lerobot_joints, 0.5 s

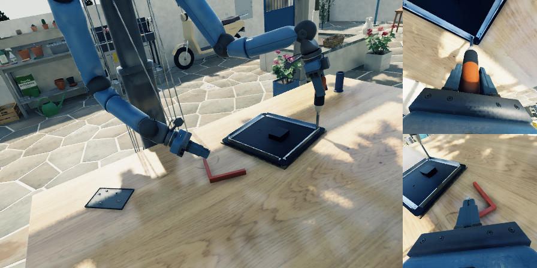R joints -19 -4 78 57 -32 109, 491 31 838, 55 66 -51, 77 -63 1, 2. L joints 29 27 76 -1 -85 0, 586 502 953, 26 16 -95, -50 87 1, 39. Torso joints 776. Base. Camera 1183 -272 1342, -80 35 -49, 47 87 -16
{"right_j1.pos": -18.8, "right_j2.pos": -4.3, "right_j3.pos": 78.4, "right_j4.pos": 57.3, "right_j5.pos": -32.2, "right_j6.pos": 109.5, "right_grip.pos": 2, "left_j1.pos": 29.1, "left_j2.pos": 26.7, "left_j3.pos": 76.0, "left_j4.pos": -0.9, "left_j5.pos": -85.1, "left_j6.pos": 0.4, "left_grip.pos": 42, "t1.pos": 775.6, "forward.pos": 0.0, "left.pos": 0.0, "turn_left.pos": 0.0}

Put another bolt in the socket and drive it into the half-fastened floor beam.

{"right_j1.pos": -18.8, "right_j2.pos": -4.2, "right_j3.pos": 78.2, "right_j4.pos": 57.3, "right_j5.pos": -32.1, "right_j6.pos": 109.5, "right_grip.pos": 5, "left_j1.pos": 29.2, "left_j2.pos": 26.7, "left_j3.pos": 74.7, "left_j4.pos": -0.7, "left_j5.pos": -84.0, "left_j6.pos": 0.4, "left_grip.pos": 31, "t1.pos": 775.5, "forward.pos": 0.0, "left.pos": 0.1, "turn_left.pos": 0.0}
